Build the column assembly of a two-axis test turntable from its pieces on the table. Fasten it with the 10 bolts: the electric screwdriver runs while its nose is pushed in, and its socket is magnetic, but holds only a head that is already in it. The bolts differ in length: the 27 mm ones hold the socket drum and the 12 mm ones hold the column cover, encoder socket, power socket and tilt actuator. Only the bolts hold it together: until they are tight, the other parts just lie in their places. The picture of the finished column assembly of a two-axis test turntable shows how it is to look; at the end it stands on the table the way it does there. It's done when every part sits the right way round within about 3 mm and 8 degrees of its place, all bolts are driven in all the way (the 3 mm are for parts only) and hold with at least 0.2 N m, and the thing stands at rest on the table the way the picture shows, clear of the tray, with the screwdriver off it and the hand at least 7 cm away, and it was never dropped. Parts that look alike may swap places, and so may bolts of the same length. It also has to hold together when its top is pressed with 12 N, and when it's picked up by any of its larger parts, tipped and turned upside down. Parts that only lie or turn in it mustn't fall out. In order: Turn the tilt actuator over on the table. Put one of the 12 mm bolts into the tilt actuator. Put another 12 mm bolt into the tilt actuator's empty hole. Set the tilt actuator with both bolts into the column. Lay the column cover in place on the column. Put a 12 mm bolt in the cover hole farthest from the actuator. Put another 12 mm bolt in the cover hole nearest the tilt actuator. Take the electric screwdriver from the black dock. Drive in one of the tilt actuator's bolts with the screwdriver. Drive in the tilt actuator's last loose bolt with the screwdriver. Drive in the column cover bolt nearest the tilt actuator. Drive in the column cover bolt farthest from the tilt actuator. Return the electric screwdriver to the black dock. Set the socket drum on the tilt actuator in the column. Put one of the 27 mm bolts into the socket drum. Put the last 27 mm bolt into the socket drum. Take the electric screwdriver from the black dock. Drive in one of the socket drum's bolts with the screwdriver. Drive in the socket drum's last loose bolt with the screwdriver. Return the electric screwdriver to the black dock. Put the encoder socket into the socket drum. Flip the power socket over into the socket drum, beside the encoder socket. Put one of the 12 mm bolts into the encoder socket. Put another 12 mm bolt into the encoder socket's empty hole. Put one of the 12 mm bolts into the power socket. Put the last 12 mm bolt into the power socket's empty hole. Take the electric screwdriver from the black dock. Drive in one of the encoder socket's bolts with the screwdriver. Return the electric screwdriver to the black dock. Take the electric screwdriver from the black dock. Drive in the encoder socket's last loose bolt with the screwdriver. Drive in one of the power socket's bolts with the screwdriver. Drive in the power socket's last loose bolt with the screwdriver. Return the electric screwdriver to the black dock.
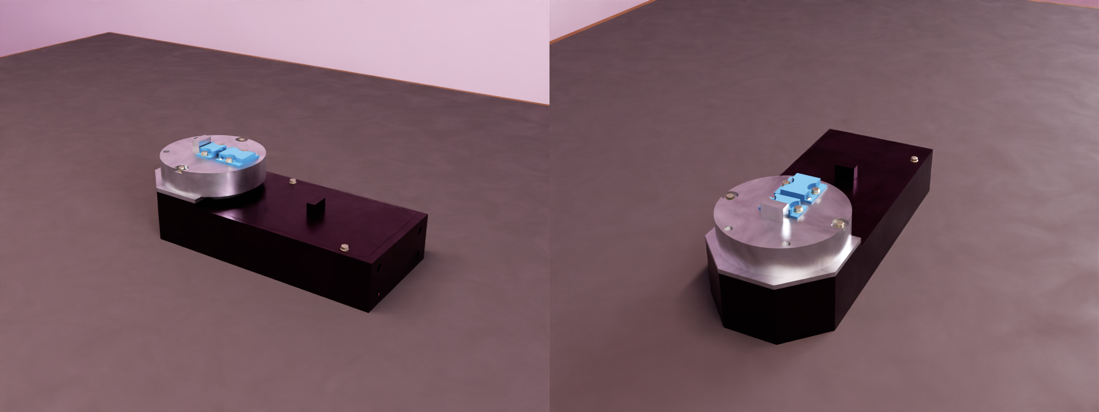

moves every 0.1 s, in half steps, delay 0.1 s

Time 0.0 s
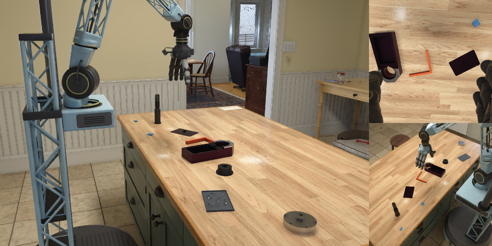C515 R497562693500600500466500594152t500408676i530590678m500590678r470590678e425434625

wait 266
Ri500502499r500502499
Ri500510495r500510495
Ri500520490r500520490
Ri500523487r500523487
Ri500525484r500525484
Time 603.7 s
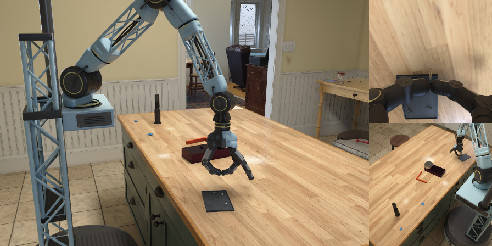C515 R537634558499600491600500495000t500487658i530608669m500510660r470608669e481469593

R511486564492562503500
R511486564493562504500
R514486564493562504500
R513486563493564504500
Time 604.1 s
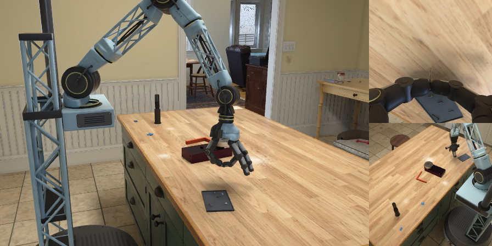C515 R540631572493599488587501451000t500487658i530608669m500510660r470608669e484470613

R512488565494564506500
R512486565495562508500
R513486563495562508500
R513484563497562507500
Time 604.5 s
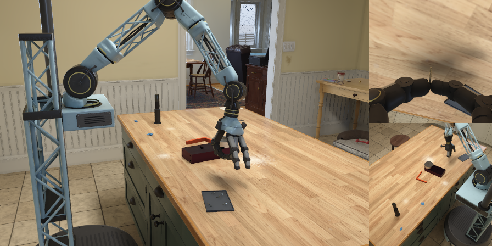C515 R542628585483598490555501417000t500487658i530608669m500510660r470608669e487473630

R510486562497562507500
R511486559498562508500
R512486558500562507500
R512486561500560507500
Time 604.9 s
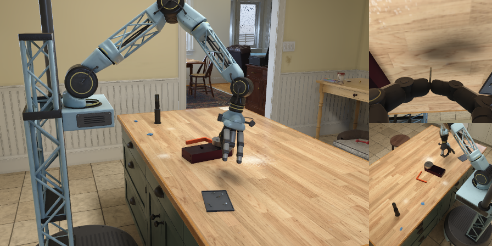C515 R544624599475597497512500401000t500487658i530608669m500510660r470608669e488477640

R513484563503560508500
R510486562503560508500
R510488558503560508500
R508488554505556509500
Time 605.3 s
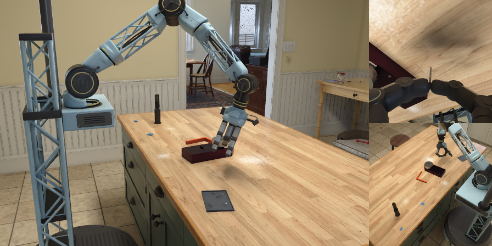C515 R547621612472595509468499405000t500487658i530608669m500510660r470608669e488480645

R508486551508552509500
R508488544511544514500
R508490540516534518500
R507494534521524522500
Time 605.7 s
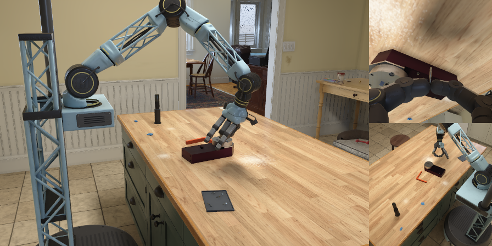C515 R548619623469592524437499423000t500487658i530608669m500510660r470608669e489481647

R506494529525518525500
R507496526527516525500
R510496527529516524500
R507498526530516522500
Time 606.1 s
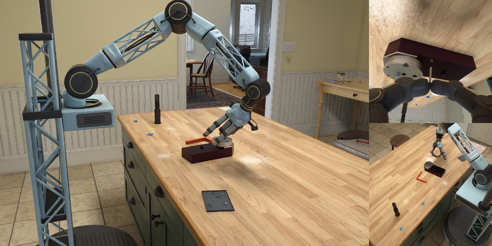C515 R549617630459580544426499432000t500487658i530608669m500510660r470608669e496488640

R507498526530514522500
R507498526531514521500
R505500527531516521500
R502498527531516521500
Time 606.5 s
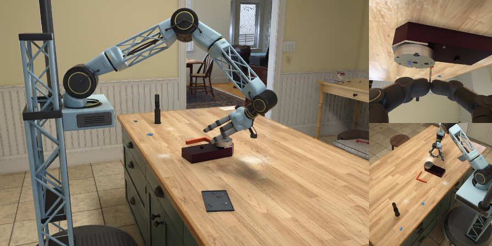C515 R551616637453562563420500441000t500487658i530608669m500510660r470608669e502497631

R502498527533514519500
R504498526532514518500
R504500526528514515500
R501502521525512513500e513530457
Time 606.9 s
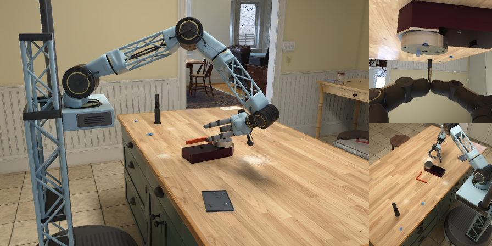C515 R552615643453540579414499449000t500487658i530608669m500510660r470608669e507505622

R502506515520510509500e510522452
R501508506513506506500
R500506504507504503500
R499504503503502501500
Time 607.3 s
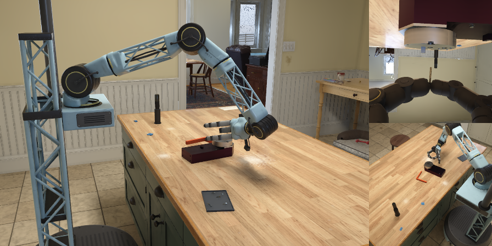C515 R552616646456528585411499454000t500487658i530608669m500510660r470608669e509511614

hold
hold
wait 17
R500502500m500498499
R502504499i500501500r500501500
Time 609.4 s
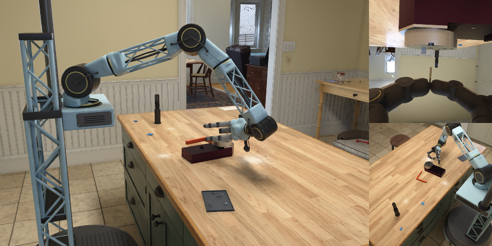C515 R552616646456527586411500455000t500487658i530608669m500510660r470608669e509511614

R502510499i500502499r500501499
R500514500r500502499
R498520501i500502499
R498524501i500502499r500502498
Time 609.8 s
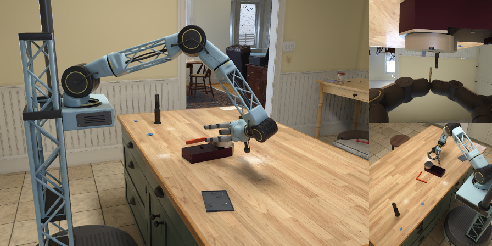C515 R552618646456527586411500455000t500487658i530610668m500510660r470609669e510513614

R498524501r500501499
R500520500i500501499
R500516500r500502499
R499512503
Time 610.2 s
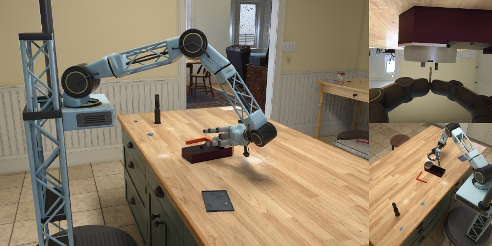C515 R552623646456527586411500455000t500487658i530612667m500510660r470611667e511517613

R499508503
R498504504
R498502504
hold
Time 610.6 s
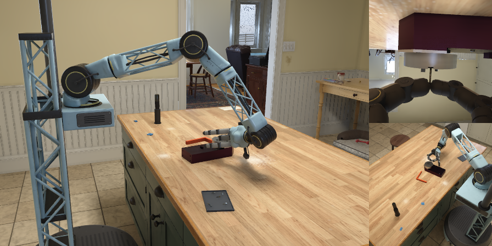C515 R552625647456527586411500455000t500487658i530612667m500510660r470613666e512518613

R499500503
R498500504
R498500504
hold
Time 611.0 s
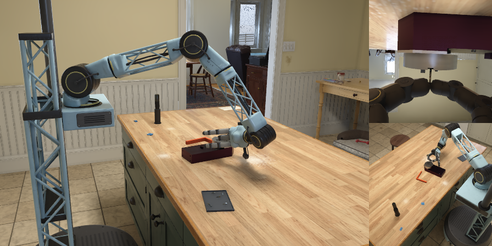C515 R552625648456527586411500455000t500487658i530612667m500510660r470613666e512518614

hold
hold
hold
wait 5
R502498499
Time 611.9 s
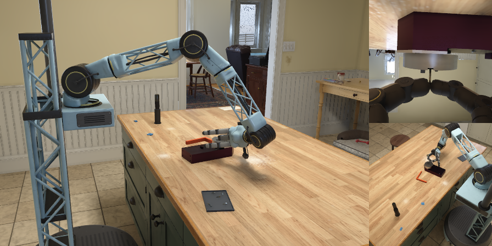C515 R551625648456527586411500455000t500487658i530612667m500510660r470613666e512518614

R502496496
R503498493
R503498493
R502500496
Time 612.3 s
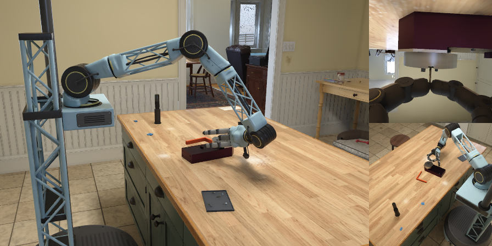C515 R552625647456527586411500455000t500487658i530612667m500510660r470613666e512518613

R501500497
hold
hold
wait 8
R500500500502500499500
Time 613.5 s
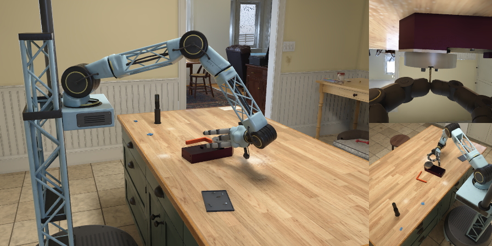C515 R552625646456527586411500455000t500487658i530612667m500510660r470613666e512518613

R500502500
R500502500500500500500
hold
R498502501
hold
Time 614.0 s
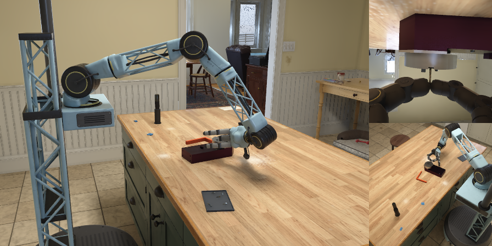C515 R552625647457527586411500455000t500487658i530612667m500510660r470613666e512518613

R499502503
hold
R498502501
R500502500
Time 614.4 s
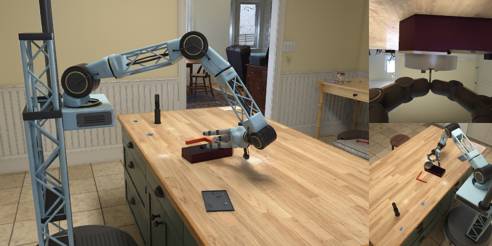C515 R552625647457527586411500455000t500487658i530612667m500510660r470613666e512518613

hold
hold
hold
hold
hold
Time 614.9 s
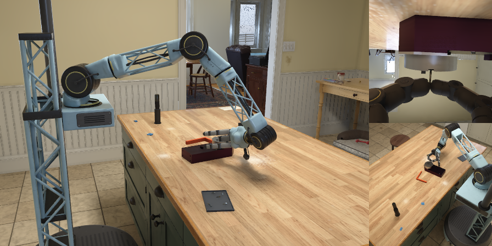C515 R552626647457527586411500455000t500487658i530612667m500510660r470613666e512519613

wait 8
R500502500
R499502498
R501502497
R502500496
R502500496
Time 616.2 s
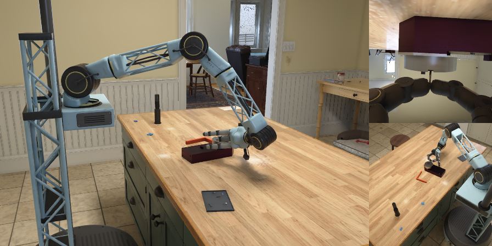C515 R552626647457527586411500455000t500487658i530612667m500510660r470613666e512519613

R501500494
hold
R501498497
R502498499
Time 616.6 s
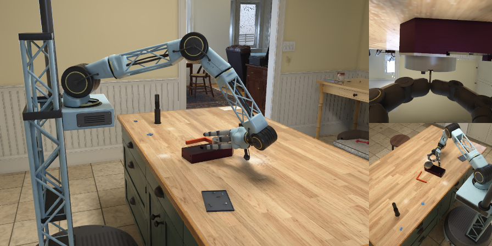C515 R553626646457527586411500455000t500487658i530612667m500510660r470613666e512519612

R502498496
R501500497
hold
hold
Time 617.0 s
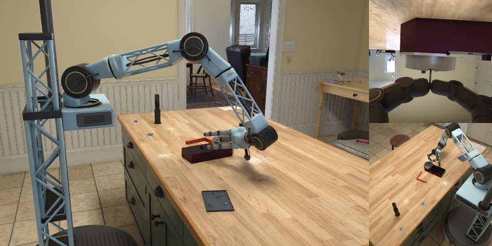C515 R553626645457527586411500455000t500487658i530612667m500510660r470613666e512519612

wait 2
Rt500501499m500499499
Rt500501500m500499500
Rt500499500m500501500
hold
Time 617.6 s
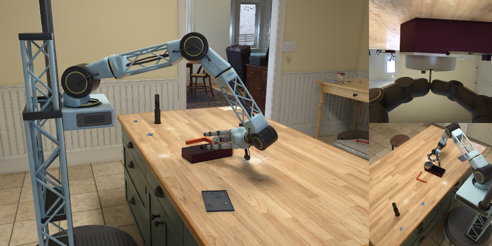C515 R553626645457527586411500455000t500487658i530612667m500510660r470613666e512519612

Rt500498500m500502500
Rt500497500i500504497m500503500r500504497
Rt500498500i500508494m500503500r500508494
Ri500510493r500509493
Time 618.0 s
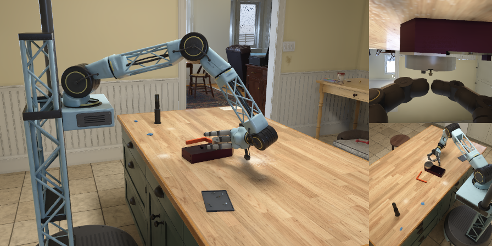C515 R553626645457527586411500455003t500485658i530613666m500511660r470613666e512519612

R500498500i500508494r500508494
R500494500i500505496r500505496
R500488500i500503498r500503497
R500480500
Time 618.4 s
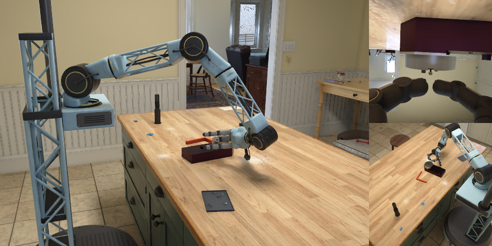C515 R553625645457527586411500455006t500484658i530623658m500513660r470624658e512519612

R498476501
R498480501r500504496
R500486500r500503497
hold
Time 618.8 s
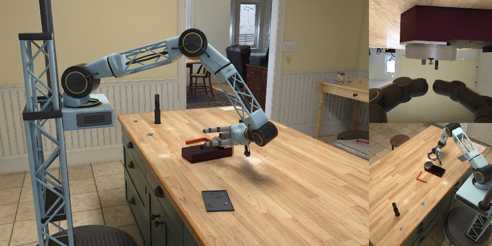C515 R553621645457527586411500455006t500484658i530624657m500513660r470621661e511515612

hold
Rr500503497
hold
Rr500503497
Rr500503497
Rr500503497
Rr500503497
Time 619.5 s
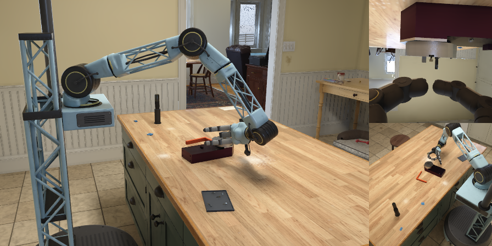C515 R553621645457527586411500455006t500484658i530624657m500513660r470617663e511515612

Rr500503497
Rr500504496
hold
Rr500506495
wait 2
Rr500505496
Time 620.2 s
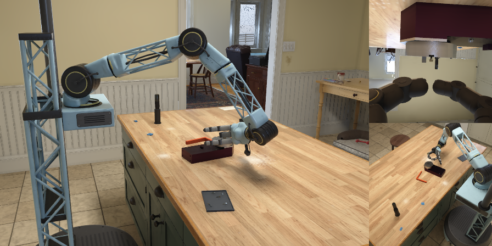C515 R553621645457527586411500455006t500484658i530624657m500513660r470618663e511515612

Rr500505496
Rr500505496
Rr500505496
hold
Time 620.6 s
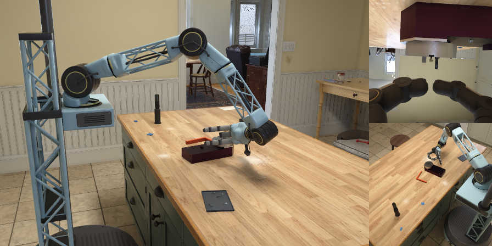C515 R553621645457527586411500455006t500484658i530624657m500513660r470622659e511515612

hold
hold
Rr500502498
hold
hold
hold
Rr500503497
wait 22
R500498500
R499492498499498498500
R497486495495498496500
R498484489490496495500
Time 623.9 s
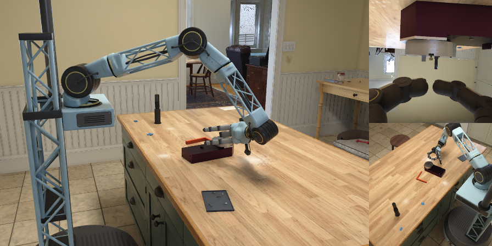C515 R553620645456528585411501454006t500484658i530624657m500513660r470622659e511515612

R497486483485492491500
R496492479477490486500
R494496475471488483500
R492498472470486481500
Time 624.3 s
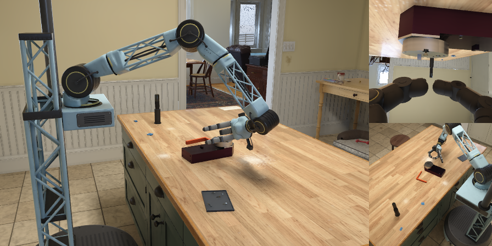C515 R552618641455542579414501450006t500484658i530624657m500513660r470622659e508507615

R492502472470486481500e477456547
R491504470469486479500
R492502472467484478500
R491500470469484477500
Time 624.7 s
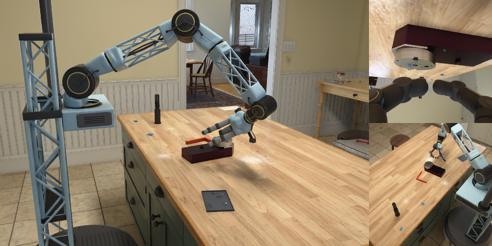C515 R550619634456564563419502441006t500484658i530624657m500513660r470622659e503498624

R491502470469486477500
R491504470471486476500
R491504470473484475500
R492504468473482475500
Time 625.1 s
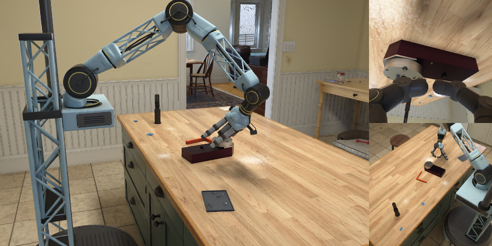C515 R549620628463582544426502433006t500484658i530624657m500513660r470622659e497488633

R491504466474480476500
R490506461479472478500
R489510455483464480500
R486512443488454484500
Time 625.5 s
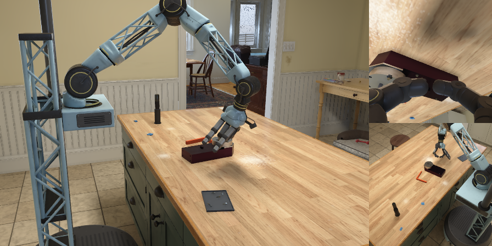C515 R547621619472593525440503420006t500484658i530624657m500513660r470622659e490480639

R487512437493444488500
R488512435496440490500
R486514436497438492500
R483514435499438491500
